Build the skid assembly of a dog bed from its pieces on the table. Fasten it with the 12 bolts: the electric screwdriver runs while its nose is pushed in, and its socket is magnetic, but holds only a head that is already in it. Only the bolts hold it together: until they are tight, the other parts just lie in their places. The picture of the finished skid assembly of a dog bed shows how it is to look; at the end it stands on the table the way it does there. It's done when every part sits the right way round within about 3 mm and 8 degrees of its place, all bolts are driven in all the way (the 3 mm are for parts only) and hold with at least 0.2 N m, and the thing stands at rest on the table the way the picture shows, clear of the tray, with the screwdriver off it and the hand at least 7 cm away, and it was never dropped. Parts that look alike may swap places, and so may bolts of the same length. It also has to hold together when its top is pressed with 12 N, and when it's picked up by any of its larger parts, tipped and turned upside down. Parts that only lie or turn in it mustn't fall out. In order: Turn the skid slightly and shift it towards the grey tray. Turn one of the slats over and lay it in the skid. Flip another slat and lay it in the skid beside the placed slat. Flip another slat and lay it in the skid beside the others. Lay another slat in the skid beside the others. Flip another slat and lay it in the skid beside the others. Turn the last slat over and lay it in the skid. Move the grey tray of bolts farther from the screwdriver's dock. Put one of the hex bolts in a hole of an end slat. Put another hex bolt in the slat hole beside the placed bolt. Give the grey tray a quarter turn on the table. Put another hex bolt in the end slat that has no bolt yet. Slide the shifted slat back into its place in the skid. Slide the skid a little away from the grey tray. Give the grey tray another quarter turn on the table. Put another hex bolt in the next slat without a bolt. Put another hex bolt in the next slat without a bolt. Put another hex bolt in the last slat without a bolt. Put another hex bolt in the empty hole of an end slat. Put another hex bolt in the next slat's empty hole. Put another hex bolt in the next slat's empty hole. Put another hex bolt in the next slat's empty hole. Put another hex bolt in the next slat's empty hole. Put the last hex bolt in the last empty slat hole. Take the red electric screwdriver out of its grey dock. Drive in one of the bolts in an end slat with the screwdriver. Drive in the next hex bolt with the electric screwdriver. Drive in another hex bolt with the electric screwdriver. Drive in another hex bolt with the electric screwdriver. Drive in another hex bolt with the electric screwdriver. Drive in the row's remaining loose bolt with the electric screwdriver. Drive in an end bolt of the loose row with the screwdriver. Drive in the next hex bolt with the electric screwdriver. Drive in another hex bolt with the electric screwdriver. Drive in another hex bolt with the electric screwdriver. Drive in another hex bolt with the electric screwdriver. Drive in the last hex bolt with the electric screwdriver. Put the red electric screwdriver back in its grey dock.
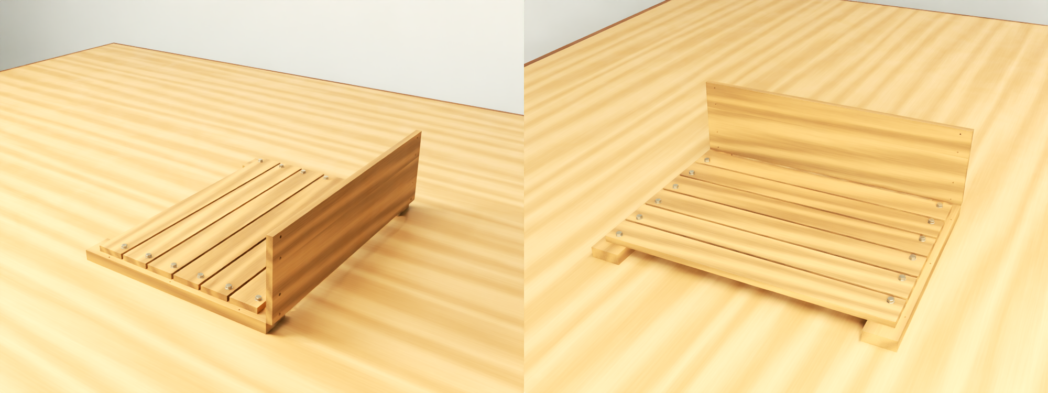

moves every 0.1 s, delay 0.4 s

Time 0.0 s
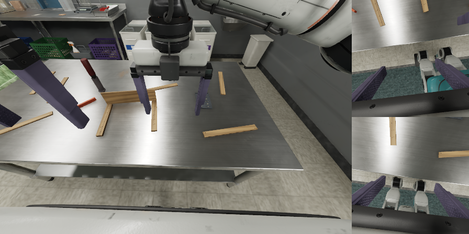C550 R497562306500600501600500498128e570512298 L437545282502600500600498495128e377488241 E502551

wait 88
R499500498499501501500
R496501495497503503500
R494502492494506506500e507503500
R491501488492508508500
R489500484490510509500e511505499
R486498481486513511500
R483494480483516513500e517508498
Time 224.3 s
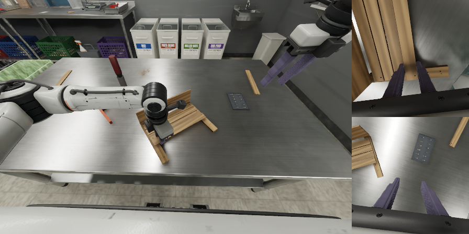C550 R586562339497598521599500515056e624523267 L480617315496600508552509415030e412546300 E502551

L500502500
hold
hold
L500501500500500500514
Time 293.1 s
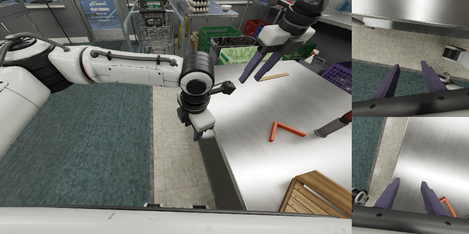C550 R571564348495598521597500525056e616512274 L514595311510599513538508408056e436527305 E502551

R515500491500504500500 L511500498501503500500 B500500517
R516500490500504500500 L511500497500504501500 B500500510
R515500490500503500500 L511500497500504500500 B501500504
R513500492500502500500 L510500497500503500500 B507500500
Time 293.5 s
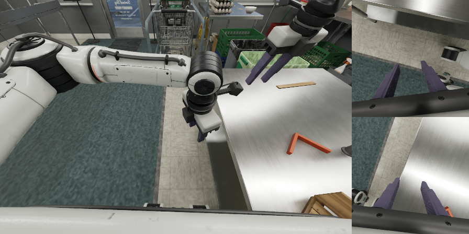C550 R577564345496598521598500521056e619513270 L519595310511599513534509406056e439527305 E502551

R509500494500502500500 L507500499 B517500499
R506502498 L504501500500501500500 B527500500
R502502501 B536500501
B544500501
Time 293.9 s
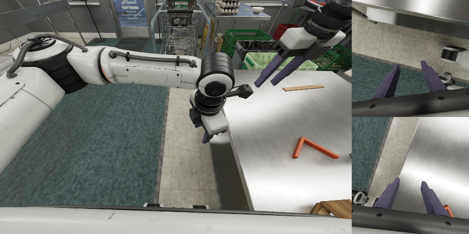C550 R583564341497598521599500517056e623515266 L523595309511599513529509405056e444527306 E502551

R500501500 B550500500
B556500500
B561500500
R500500501 B564500500
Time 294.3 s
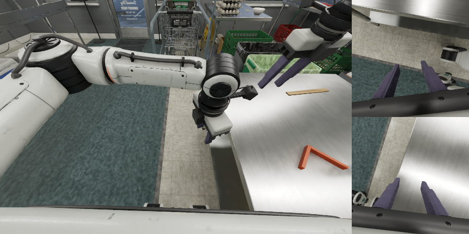C550 R585564340497598522599500516056e624515264 L524595308511599513528509405056e445527306 E502551

B566500500
B567500500
B566500500
B563500500
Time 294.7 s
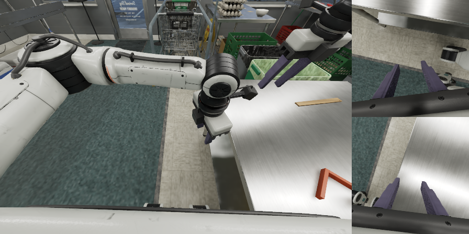C550 R585564339497598521599500516056e624515264 L524595308511599513528509405056e445527305 E502551

B559500500
B553500500
B547500500
B540500500
